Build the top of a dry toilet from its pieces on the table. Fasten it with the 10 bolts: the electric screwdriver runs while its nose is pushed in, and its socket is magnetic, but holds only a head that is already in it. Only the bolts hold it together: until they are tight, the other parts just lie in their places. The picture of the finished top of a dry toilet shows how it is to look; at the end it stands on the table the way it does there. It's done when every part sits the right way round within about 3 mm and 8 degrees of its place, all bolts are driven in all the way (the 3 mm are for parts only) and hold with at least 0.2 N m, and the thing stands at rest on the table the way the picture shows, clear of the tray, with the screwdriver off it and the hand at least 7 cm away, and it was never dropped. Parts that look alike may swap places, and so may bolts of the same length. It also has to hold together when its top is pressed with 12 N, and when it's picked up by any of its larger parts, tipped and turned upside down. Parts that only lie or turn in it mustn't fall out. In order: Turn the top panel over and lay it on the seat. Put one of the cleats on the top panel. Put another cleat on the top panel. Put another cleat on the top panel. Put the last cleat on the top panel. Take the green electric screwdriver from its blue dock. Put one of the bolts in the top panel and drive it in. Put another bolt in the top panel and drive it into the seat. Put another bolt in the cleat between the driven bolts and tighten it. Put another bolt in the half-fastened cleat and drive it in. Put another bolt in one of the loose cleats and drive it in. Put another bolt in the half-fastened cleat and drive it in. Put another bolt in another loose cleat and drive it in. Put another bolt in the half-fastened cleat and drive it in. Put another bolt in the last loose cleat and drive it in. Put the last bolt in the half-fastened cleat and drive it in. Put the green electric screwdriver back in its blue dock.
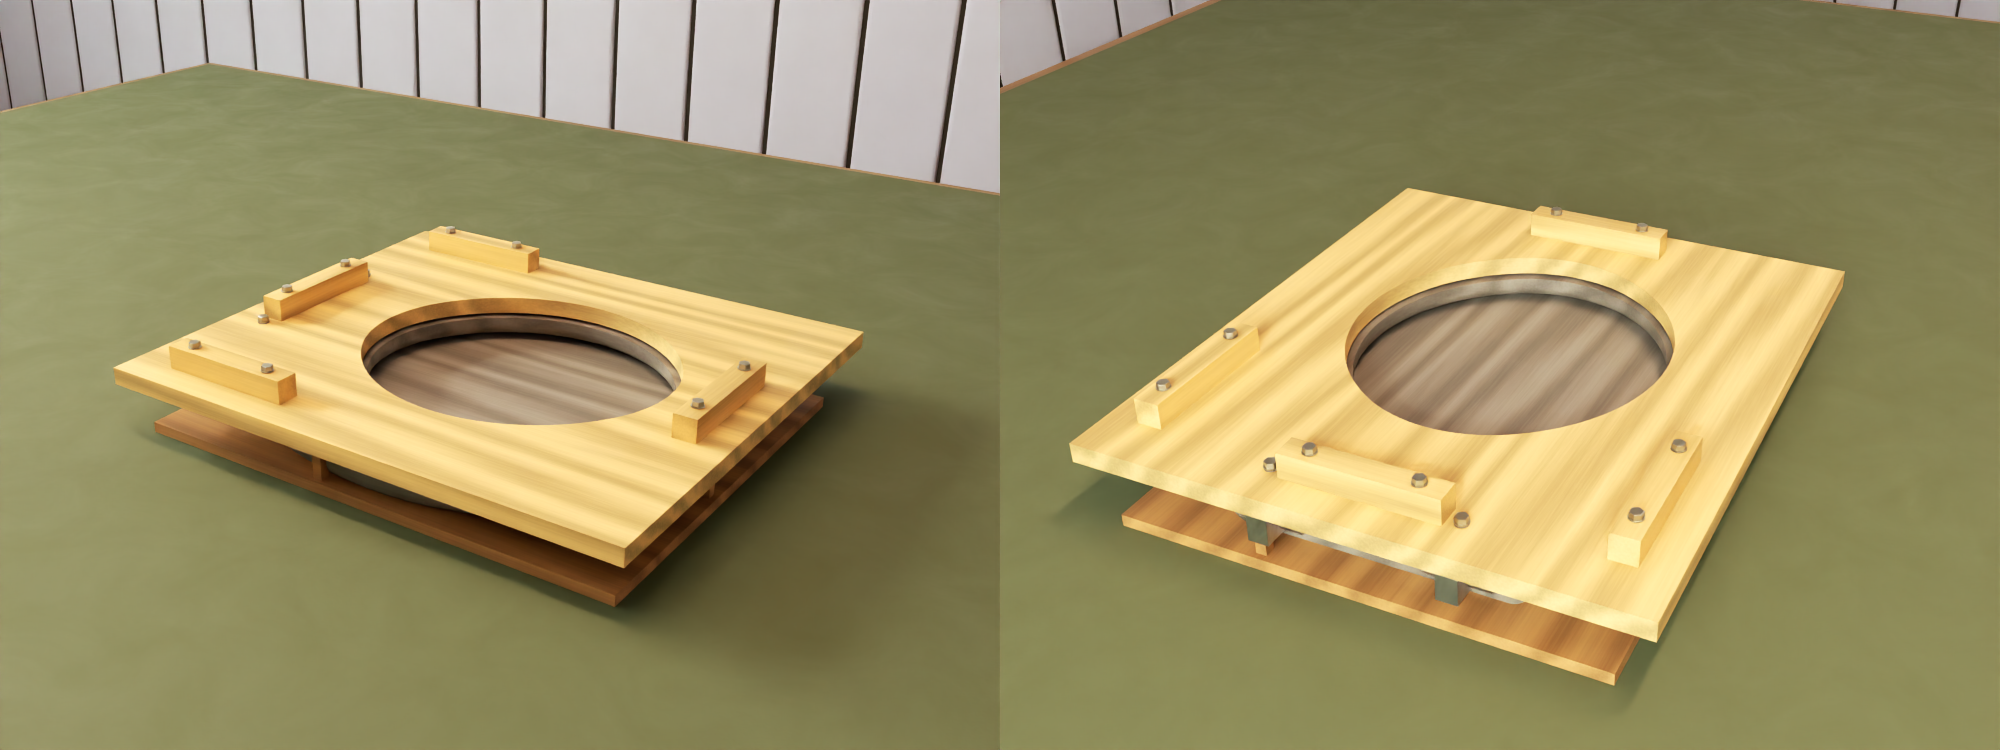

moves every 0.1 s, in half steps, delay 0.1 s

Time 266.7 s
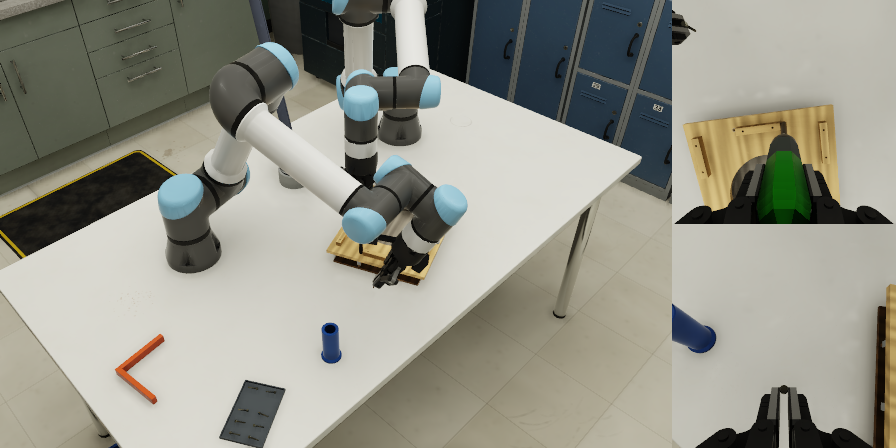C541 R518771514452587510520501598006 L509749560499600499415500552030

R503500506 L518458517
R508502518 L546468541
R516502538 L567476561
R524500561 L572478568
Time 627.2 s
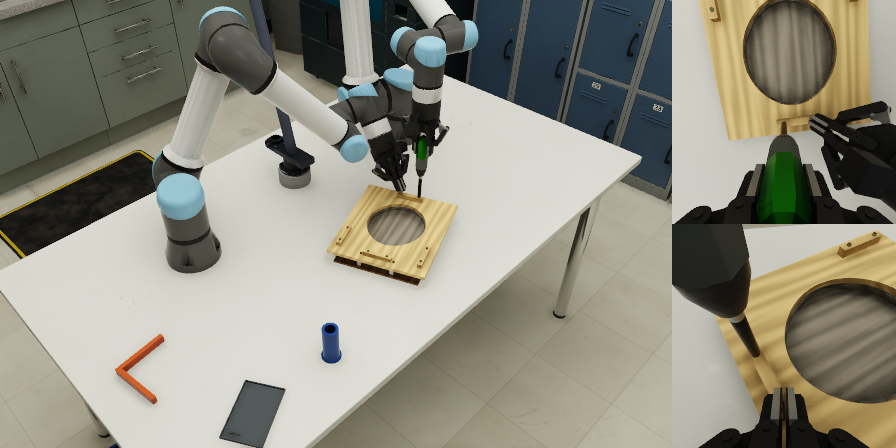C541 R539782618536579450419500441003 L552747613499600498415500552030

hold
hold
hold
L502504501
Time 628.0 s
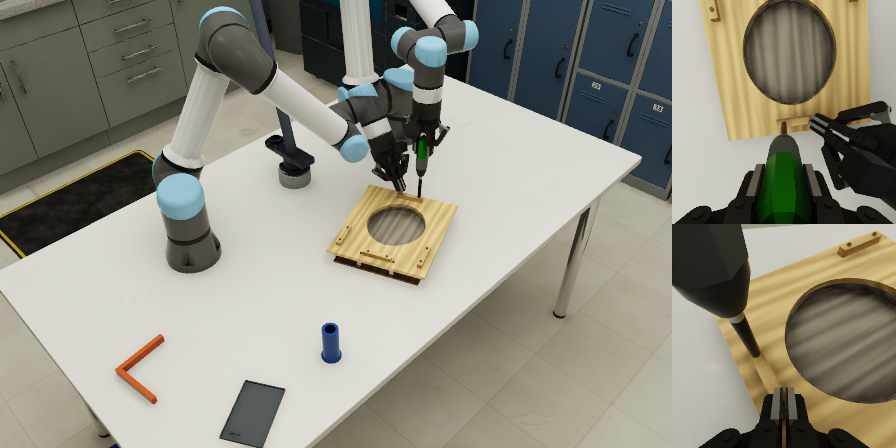C541 R539782618536579450419500441003 L553747613499600498415500552030

hold
hold
hold
hold
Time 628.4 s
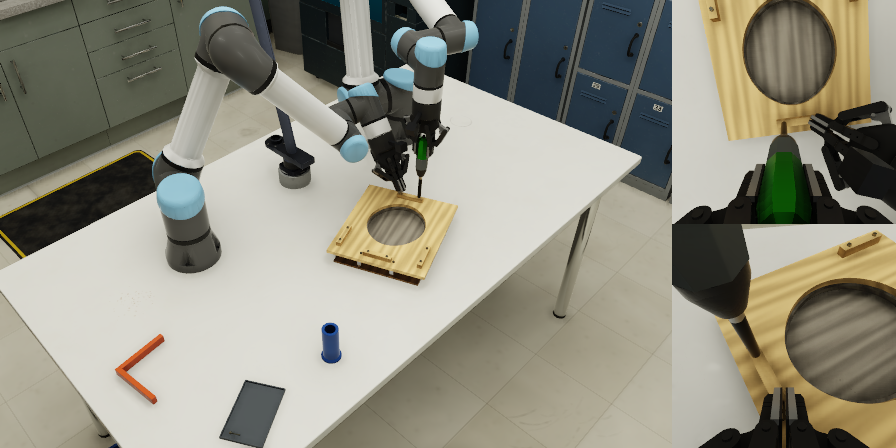C541 R539782618536579450419500441003 L553747613499600498415500552030

hold
hold
hold
hold
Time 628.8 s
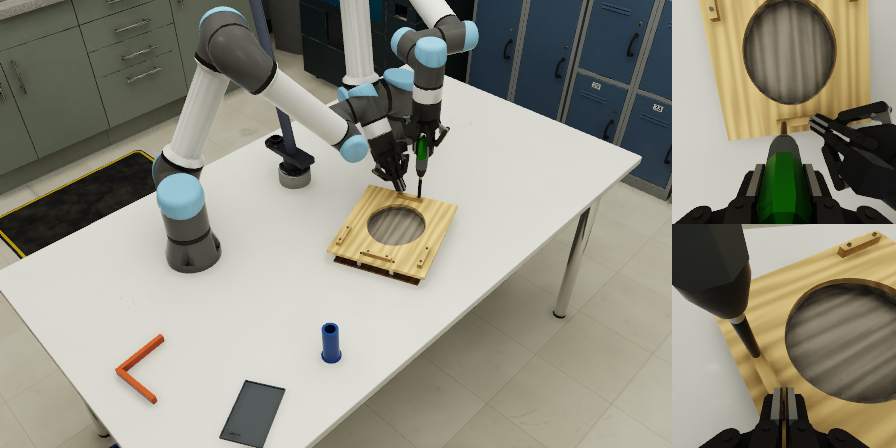C541 R539782618536579450419500441003 L553747613499600498415500552030

hold
hold
hold
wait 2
L500506500
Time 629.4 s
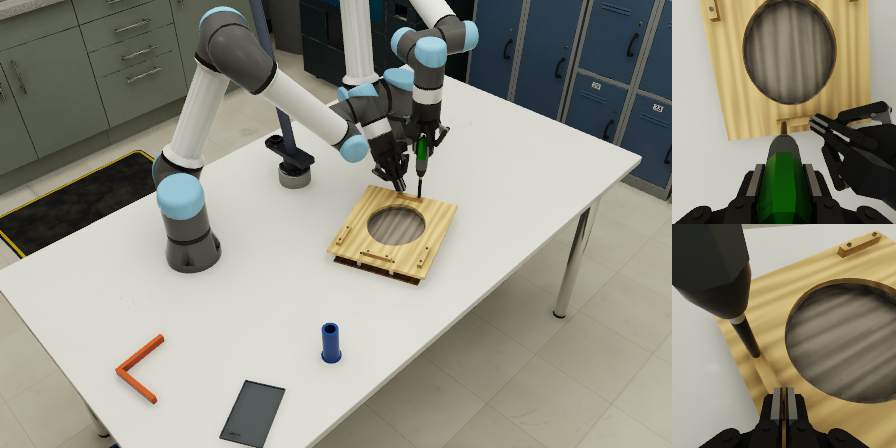C541 R539782618536579450419500441003 L553747613499600498415500553030

hold
hold
hold
hold
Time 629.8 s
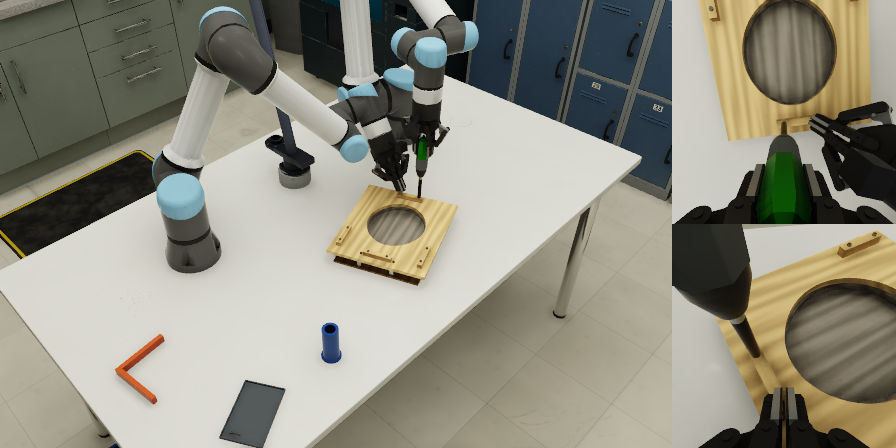C541 R539782618536579450419500441003 L553748613499600499415500552030

L499504502
hold
hold
hold
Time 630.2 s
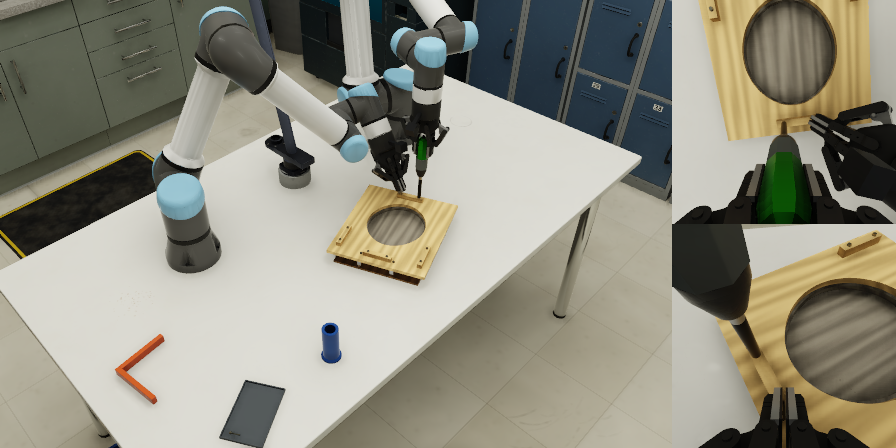C541 R539782618536579450419500441003 L552748613499600498415500552030

L500506500
hold
hold
hold
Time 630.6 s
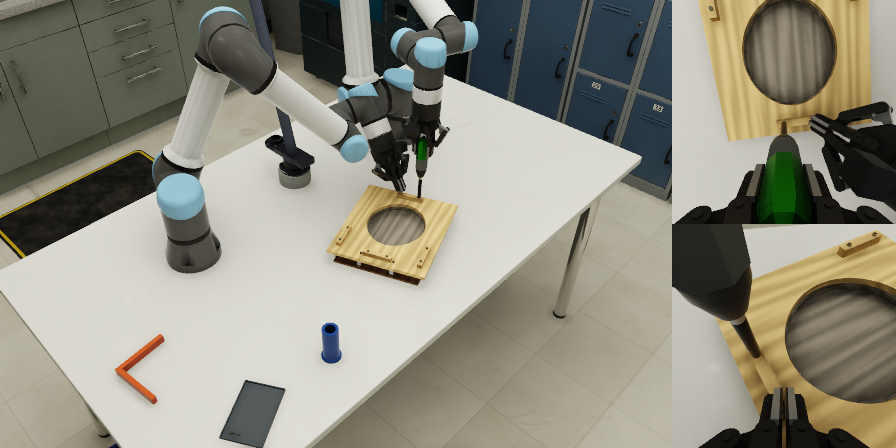C541 R539782618536579450419500441003 L552748613499600498415500552030

L498506499
hold
hold
hold
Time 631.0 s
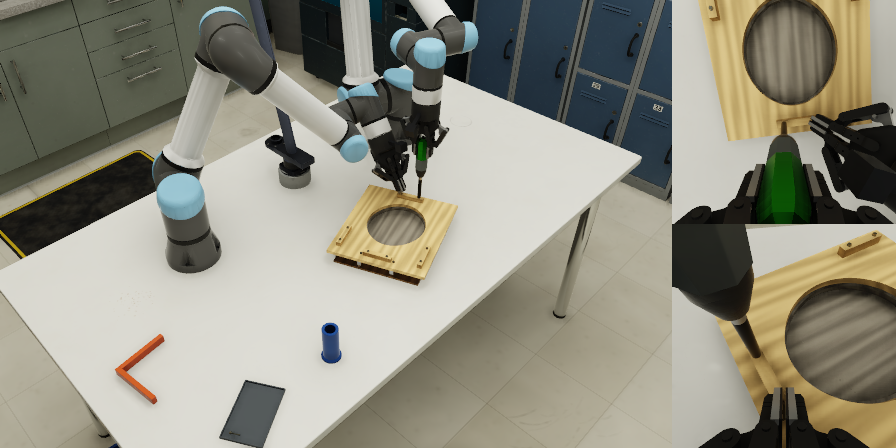C541 R539782618536579450419500441003 L552748613499600499414500552030

hold
hold
hold
hold
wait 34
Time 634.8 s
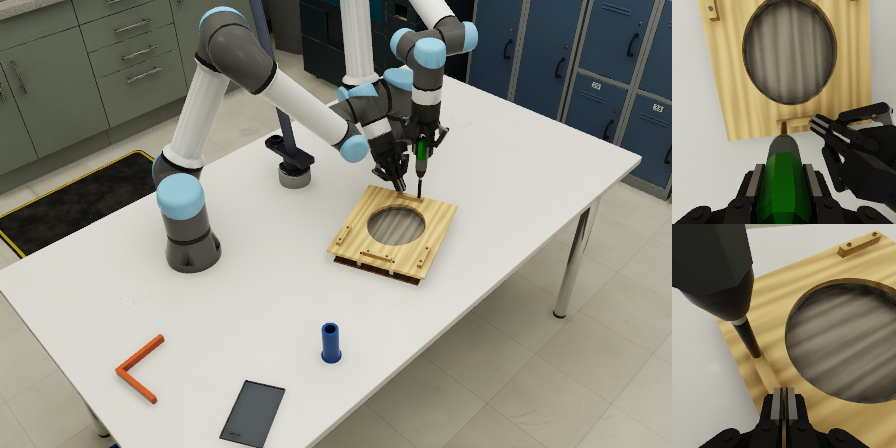C541 R539782618536579450419500441003 L552748613499600499415500552030

hold
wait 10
R499496502 L500502500
R498484504 L500490500
R492470502500502500500 L504478502
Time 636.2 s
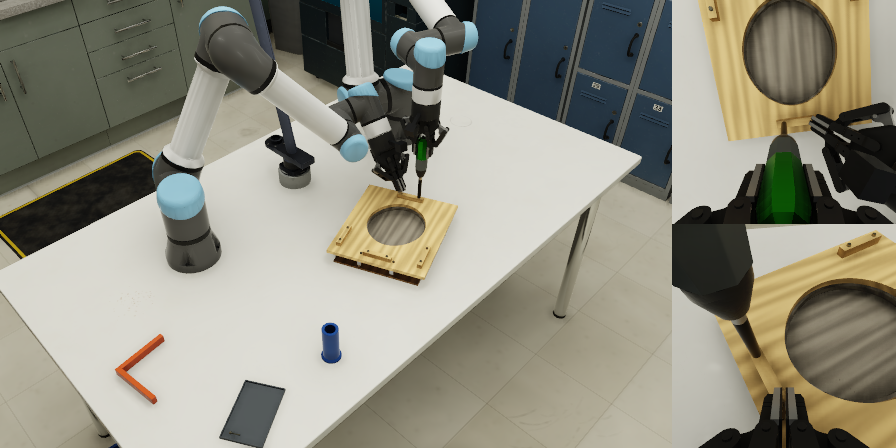C541 R539781619536579450419500441003 L552747613499600499415500552030

R480458496503506499500 L511466506
R462456482509512500518 L529460513
R440468459513522500500 L559468530
R422480442516530500500 L583478540
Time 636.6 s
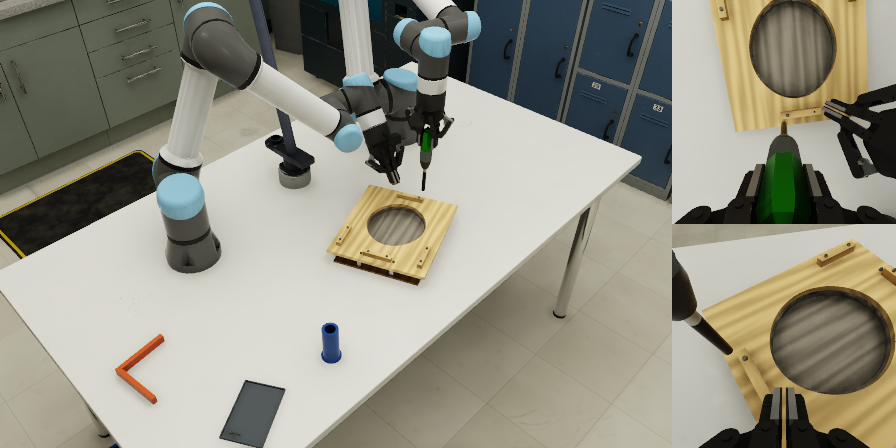C541 R531773614532581451414504449022 L559740616499600498415500553030

R415484438518532501500 L589486541
R414480436520532501500 L592490540
R414480436519532503500 L591492542
R414480436517534502500 L590490544503500499500
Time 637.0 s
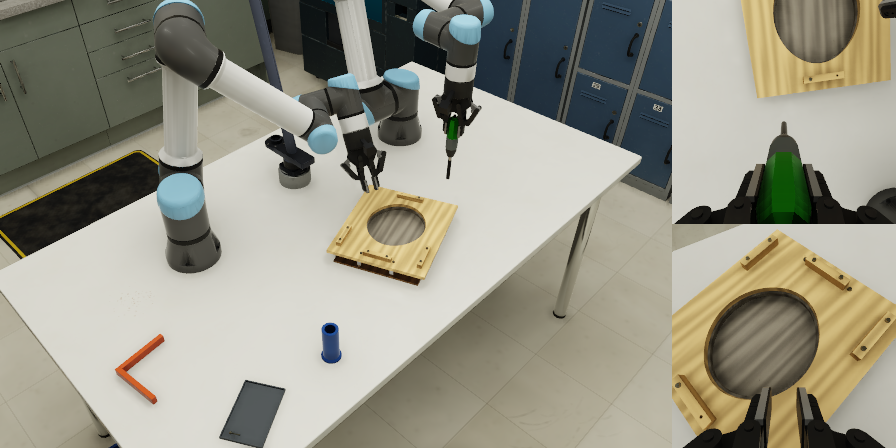C541 R513769600522588457405509471021 L579738626498600498415500553030

R416480437517534502500 L590488544
R418482438520534501500 L591488542
R420482441520532501500 L588490543
R419482440517532502500 L586490542504500497500
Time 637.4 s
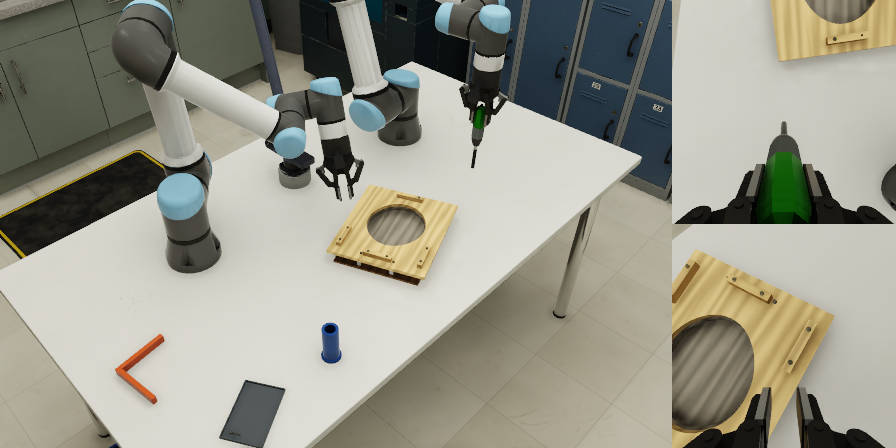C541 R495765587513593466401512496021 L598736635498600499415499553030

R417480439517532502500 L579492538
R414476436517534502500 L566496533
R415474434519534503500 L536498517
R417476435519532503500
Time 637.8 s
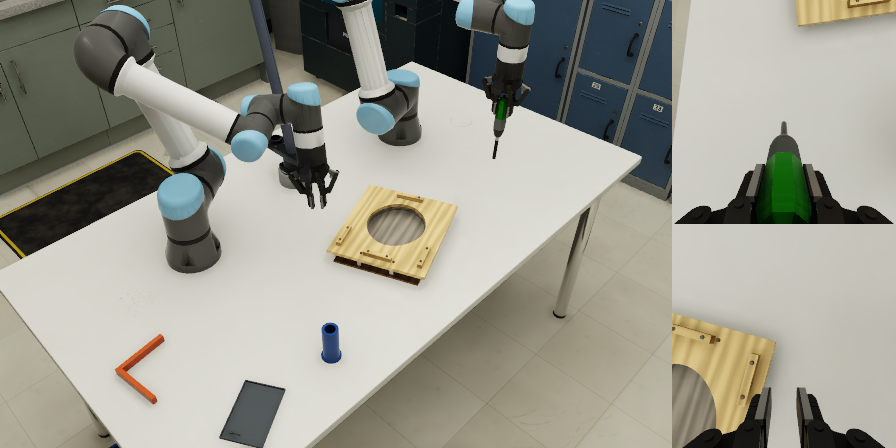C541 R477760573506597477403511521021 L611735642499600500415499552030

R421474437517532502500
R422478438517532502500
R424484434518532501500
R429492430517532498500
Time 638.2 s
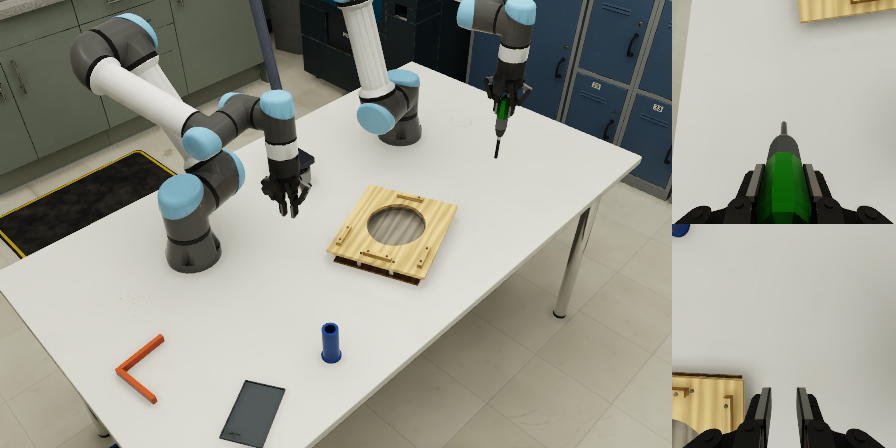C541 R460756559502599489410506544021 L611735642499600500415499553030

R436496425514532494500
R446500423513532493500
R451504422512530491500
R457510420512530486500
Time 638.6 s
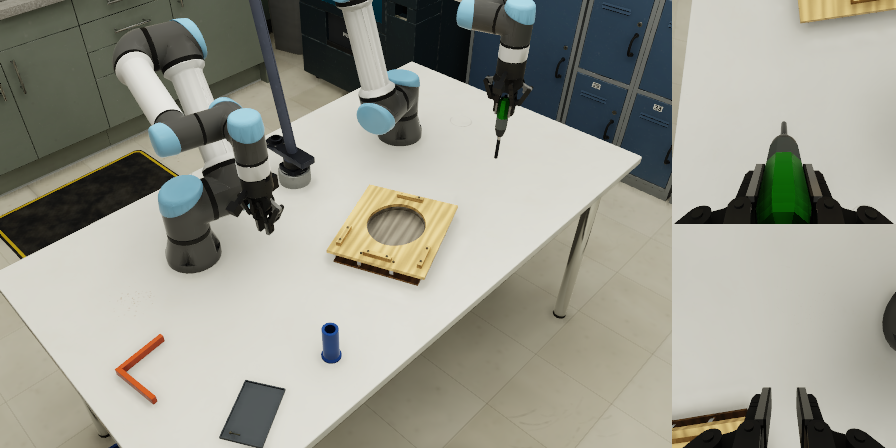C541 R448756543507600499423506564021 L611735642499600500415499553030

R464514415509530482500
R473516411506530480500
R481518408504530480500
R488520409505530478500
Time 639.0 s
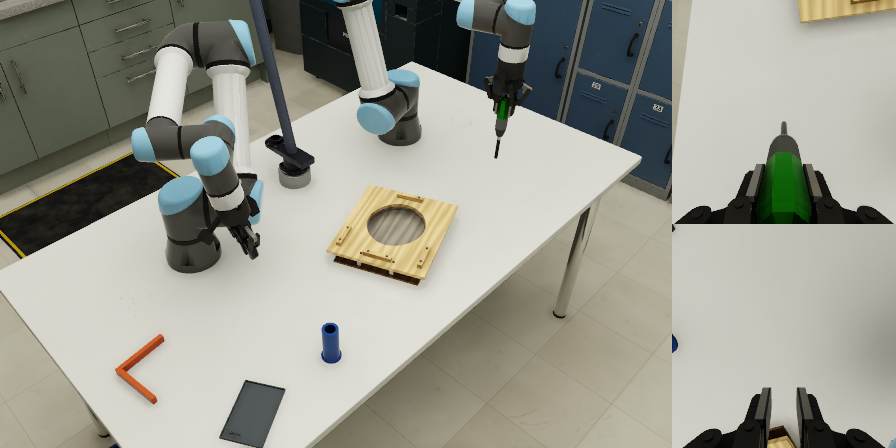C541 R442759524522598503441511580021 L611735642499600500415499553030

R489520410505528478500
R492520414503528477500
R494522415503530477500
R494524415503530477500
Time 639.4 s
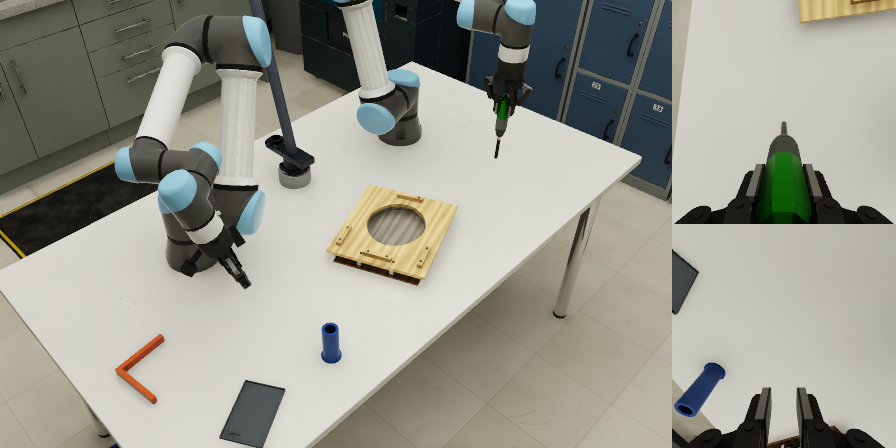C541 R440763507537593501459515590021 L611735642499600500415499553030

R490524413503530477500
R488524412502530476500
R488524409502530476500
R486522408503530477500
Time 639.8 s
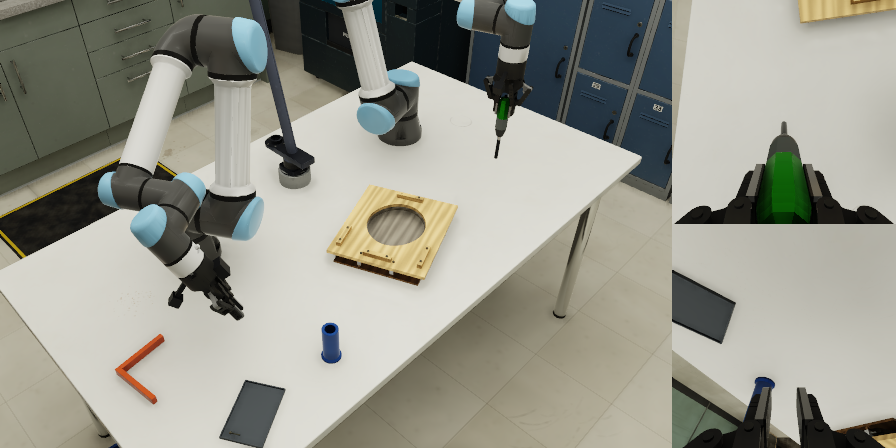C541 R437769486553584494485516598021 L611735642499600500415499553030

R486520408503532477500
R488520412503532477500
R491520411503530477500
R494522410502530476500
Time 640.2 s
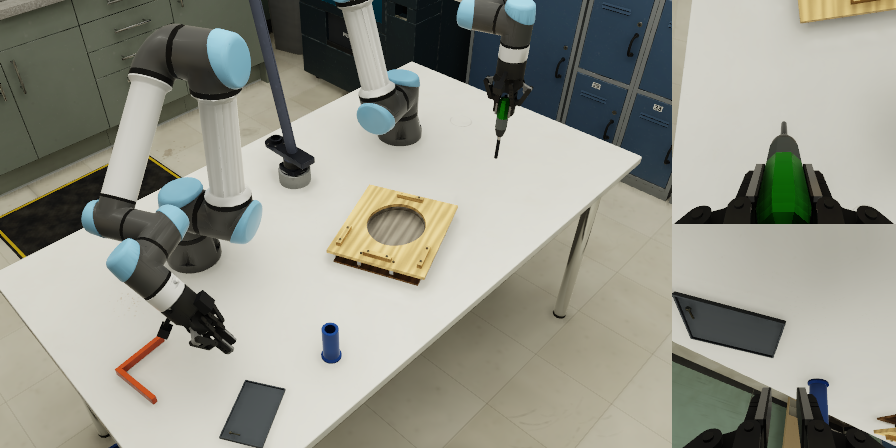C541 R434773469563576486507513599021 L611735642499600500415499553030

R495522409503530474500
R494520410504530475500
R490520413503532477500
R493522421502528479500
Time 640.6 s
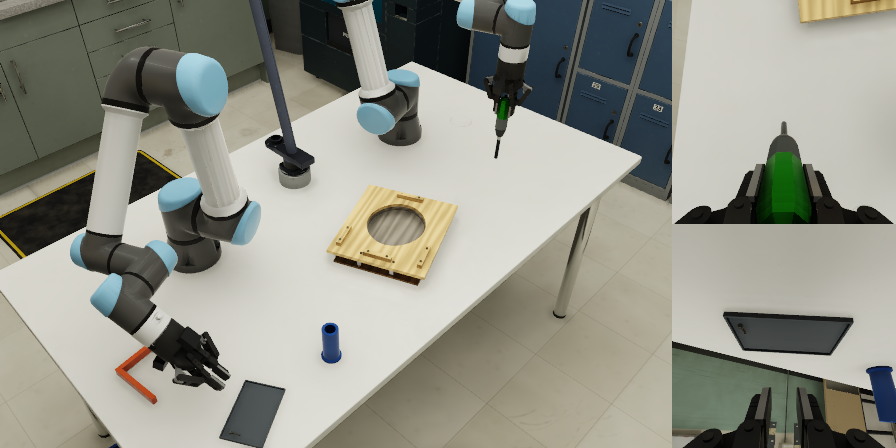C541 R433777449571565474530505595021 L611735642499600500415499553030

R500532436501522482500
R508536456499514488500
R512534477
R512524491
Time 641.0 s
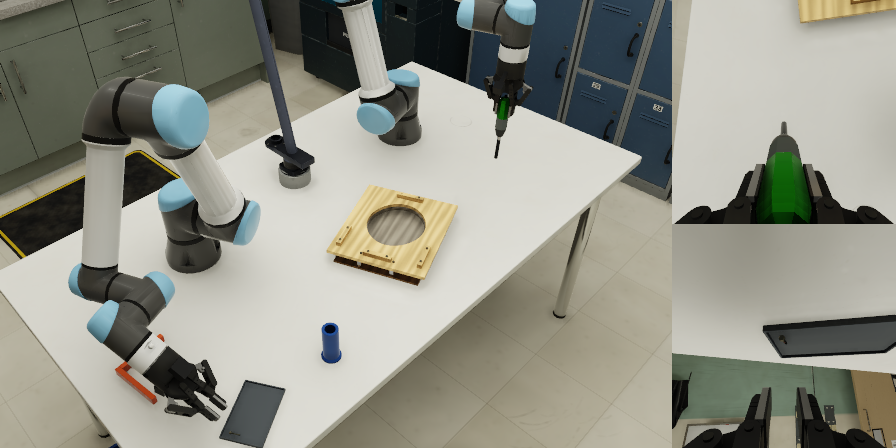C541 R432785437574558465543500590021 L611735642499600500415499553030

R507512499498502499500
hold
hold
hold
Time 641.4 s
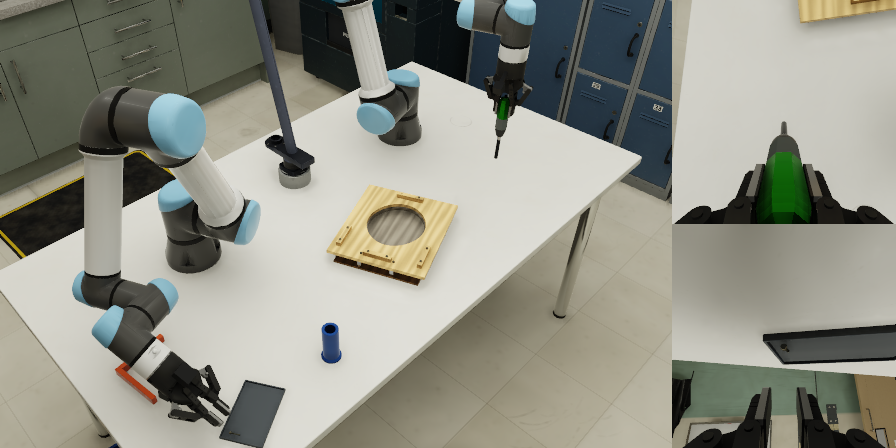C541 R433786437573558464544500590021 L611735642499600500415499553030

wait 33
R500502500500500500490
R504510497500502500500
R507520495500504500500
R513532493500506500500
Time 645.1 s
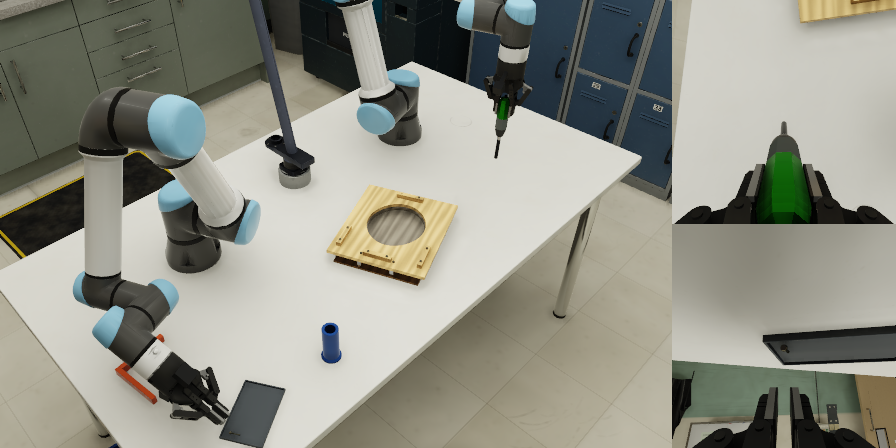C541 R434788436573558463545500589010 L611735642499600500415499553030

R516540491500506500500
R513534493
R504520500
R502510505
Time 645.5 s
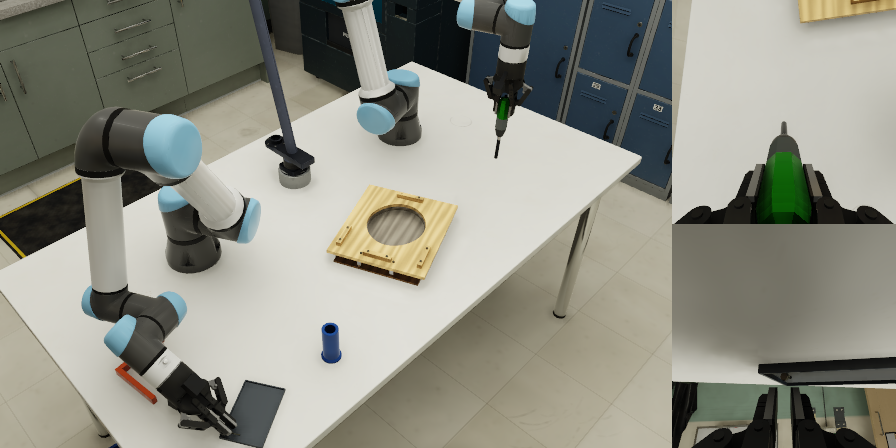C541 R436795435572558461547500588011 L611735642499600500415499553030

R501504507
R502502508
R502502508
R502504505
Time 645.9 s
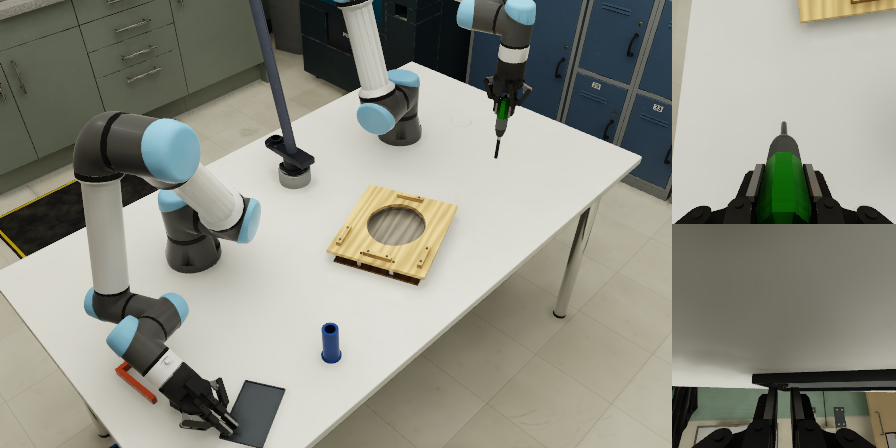C541 R437796437572558461547500588011 L611735642499600500415499553030

R501504503
R500504500
hold
R500500500500502500489
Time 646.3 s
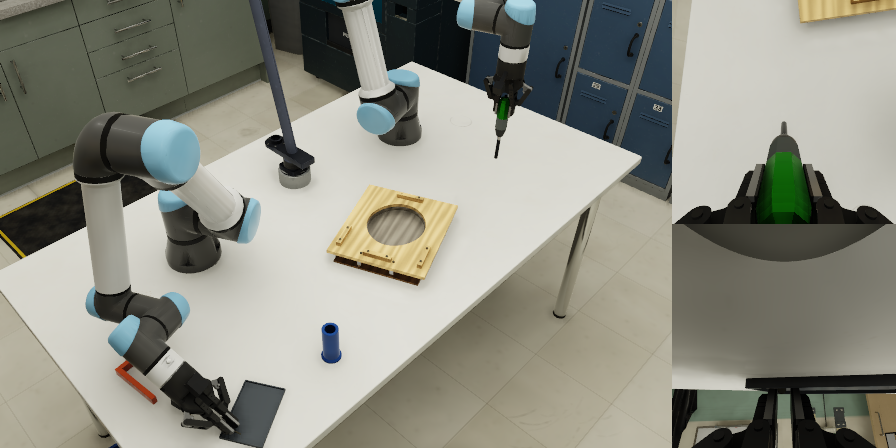C541 R437796437572558461547500588011 L611735642499600500415499553030

hold
R500502500500500500500
hold
hold
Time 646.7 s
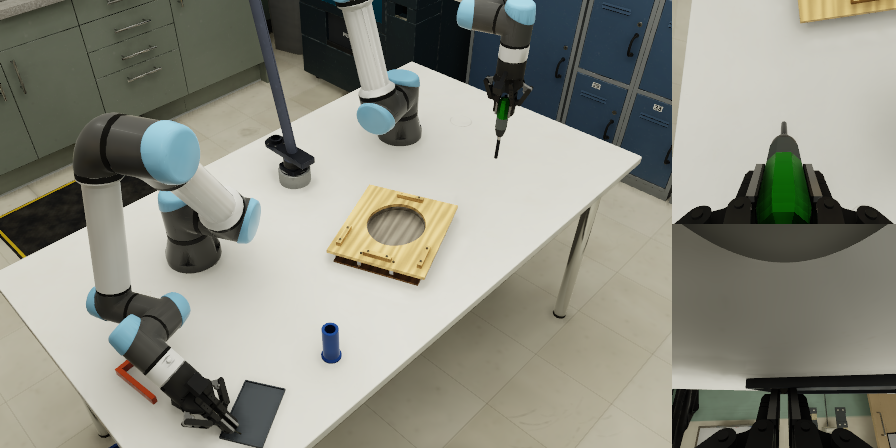C541 R437796437572558461548500588006 L611735642499600500415499553030

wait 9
R500500500
R500490500
R500478500
R501458503
R502444508501498503500
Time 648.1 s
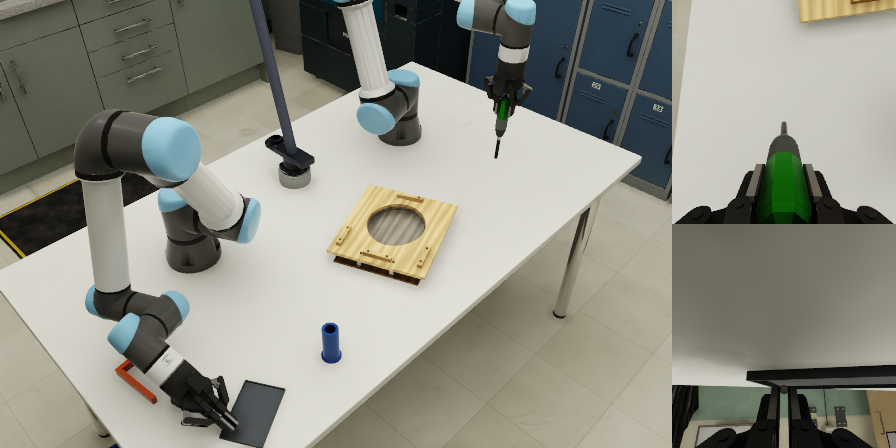C541 R437793437572558461548500588006 L611735642499600500415499553030

R515448526501496507500
R530464550500492513500
R544476569498490517500
R552482580499488520500
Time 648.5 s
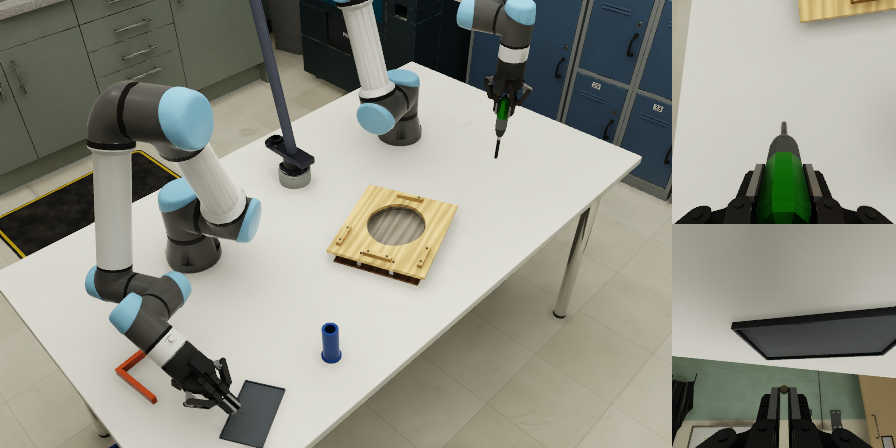C541 R441783445569562463544504589006 L611735642499600500415499553030

R556488585499486522500
R557490588499486522500
R556488589499488522500
R555486591499488522500
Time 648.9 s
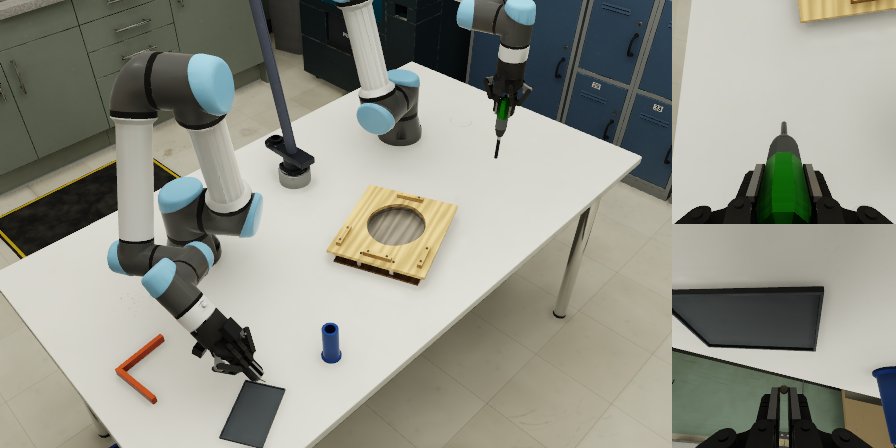C541 R451781461563570467536511593006 L611735642499600500415499553030

R555486591499486522500
R554486590499486522500
R550486588500488521500
R548488587500488521500
